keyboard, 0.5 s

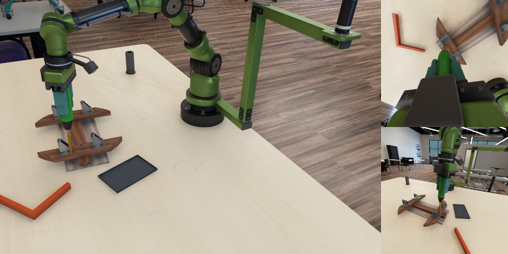R -329 471 830, -5 100 2, 3 -2 100, 33. Camera 674, 2 54 84, 100 -3 0

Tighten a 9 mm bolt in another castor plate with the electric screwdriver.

> d45 f8 s19 i6 j16 x33
